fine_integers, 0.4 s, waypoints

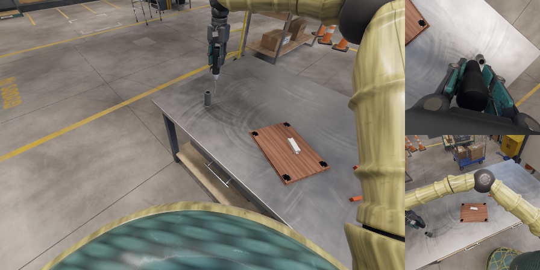R 886 94 293, -4 0 -100, 34 94 -2, 34. Camera 126 14 663, 63 12 -77, 19 -98 0
88575,9351,29334,-5325,-30553,128,3422

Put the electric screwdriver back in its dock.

90470,13596,28961,-4223,-30815,97,0
